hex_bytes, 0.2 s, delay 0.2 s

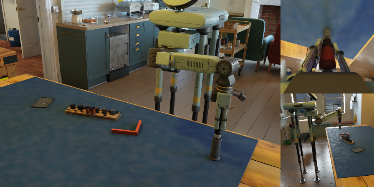R 345 534 1024, 1 100 1, 23 -1 97, 30. Base. Camera 707, 1 37 93, 100 -2 0

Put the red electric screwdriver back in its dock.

80080182F800800800FEC800800800
